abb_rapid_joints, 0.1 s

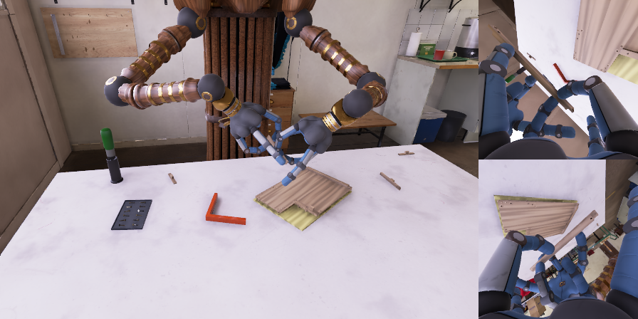R joints 53 61 -87 112 90 -66 -38, 616 -20 206, -1 71 -71, 0 71 71, 26, tips 0 -23 163, 146 0 157, 0 23 163, -146 0 157. L joints 38 61 -78 87 101 -78 -53, 678 -5 183, -22 -69 -69, 0 71 -71, 3, tips 0 11 162, 115 0 177, 0 -12 162, -116 0 177. Torso joints 335. Base. Camera 1467 -303 629, -86 17 -48, 19 98 1
T_ROB_R: MoveAbsJ [53.3,60.9,-87.3,111.8,90.0,-65.9,-38.0], vmax, fine, tool0;
T_ROB_R: g_MoveTo 26.1;
T_ROB_R: Set_thumb [0.0,-23.1,163.0];
T_ROB_R: Set_index [145.6,-0.1,157.4];
T_ROB_R: Set_middle [0.0,22.5,163.4];
T_ROB_R: Set_ring [-146.1,-0.1,157.3];
T_ROB_L: MoveAbsJ [37.8,60.6,-78.5,87.3,101.4,-77.6,-52.8], vmax, fine, tool0;
T_ROB_L: g_MoveTo 3.2;
T_ROB_L: Set_thumb [0.0,11.1,161.9];
T_ROB_L: Set_index [115.4,0.5,176.9];
T_ROB_L: Set_middle [0.0,-11.7,162.1];
T_ROB_L: Set_ring [-115.7,0.1,176.9];
Set_torso [334.9];
Set_base [0.0,0.0,0.0];

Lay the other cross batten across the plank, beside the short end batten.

T_ROB_R: MoveAbsJ [53.3,60.9,-87.5,112.0,89.5,-65.6,-37.8], vmax, fine, tool0;
T_ROB_R: g_MoveTo 25.9;
T_ROB_R: Set_thumb [0.0,-23.0,163.0];
T_ROB_R: Set_index [144.9,-0.1,158.2];
T_ROB_R: Set_middle [0.0,22.4,163.4];
T_ROB_R: Set_ring [-146.2,-0.1,157.2];
T_ROB_L: g_MoveTo 0.0;
T_ROB_L: Set_thumb [0.0,2.8,155.0];
T_ROB_L: Set_index [115.9,0.5,176.9];
T_ROB_L: Set_middle [0.9,3.2,151.0];
T_ROB_L: Set_ring [-116.4,0.1,176.9];
Set_base [0.1,0.0,0.0];
